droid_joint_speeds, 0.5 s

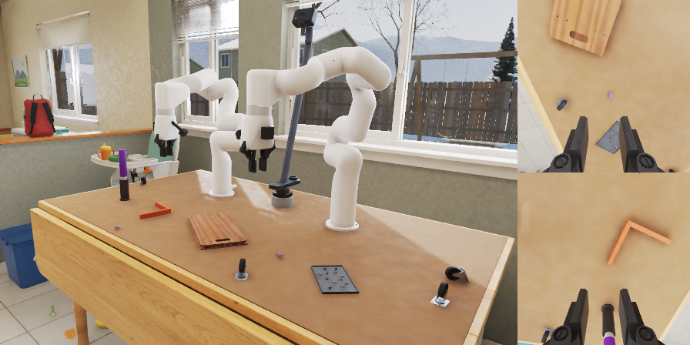R joints 33 -41 -31 143 -20 74 -89, 364 -356 251, 1 1 -100, 97 23 1, 32. L joints 33 -15 -15 123 -4 72 -82, 445 218 284, 0 0 -100, -98 21 0, 32. Camera 1305 929 500, -76 -62 -21, -64 77 2

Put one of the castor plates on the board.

[-0.49, -0.04, 0.00, 0.05, -0.02, 0.00, 0.80, 0.64, -0.18, 0.33, -0.01, -0.03, 0.09, -0.29, 1.05, 0.64]
